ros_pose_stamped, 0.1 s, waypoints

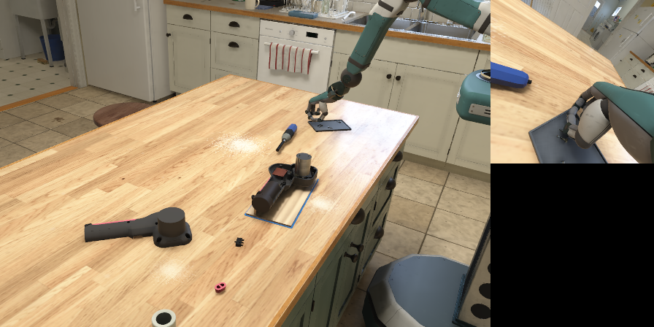R 641 -60 11, 2 14 -99, 95 -32 -2, 0, tips 18 40 106, 19 53 108, 7 44 65. Base. Camera 85 1429 653, 44 -76 -47, -85 -52 4
pose: {position: {x: 0.6413, y: -0.0604, z: 0.0114}, orientation: {x: -0.811, y: -0.582, z: -0.048, w: 0.049}}
gripper: {position: 0.0000}
thumb: {thumb_x: 0.0178, thumb_y: 0.0404, thumb_z: 0.1065}
index: {index_x: 0.0193, index_y: 0.0530, index_z: 0.1082}
middle: {middle_x: 0.0066, middle_y: 0.0441, middle_z: 0.0651}
base: {forward: 0.0000, left: 0.0000, turn_left: 0.000}

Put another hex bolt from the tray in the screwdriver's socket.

pose: {position: {x: 0.6410, y: -0.0581, z: 0.0333}, orientation: {x: -0.812, y: -0.580, z: -0.047, w: 0.048}}
thumb: {thumb_x: 0.0188, thumb_y: 0.0444, thumb_z: 0.1035}
index: {index_x: 0.0203, index_y: 0.0480, index_z: 0.1052}
middle: {middle_x: 0.0066, middle_y: 0.0451, middle_z: 0.0631}
